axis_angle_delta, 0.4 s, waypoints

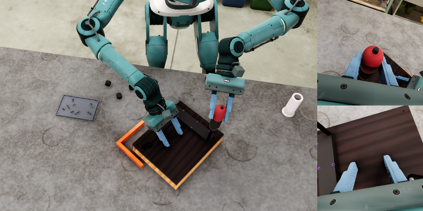R 648 -136 826, 47 38 -80, 63 -77 0, 56. L 679 -8 1000, 80 -25 -55, -26 -96 6, 34. Base. Camera 1154 -239 1830, -54 6 -84, 10 100 0

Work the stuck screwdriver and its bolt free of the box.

right position: -0.2 -0.6 -1.8; rotation: -0.71 0.69 -0.17 2.3; gripper: 5.6
left position: -0.1 0.1 -0.2; rotation: -0.79 -0.31 0.52 0.3; gripper: 1.0
base: 0.0 0.0 0.0
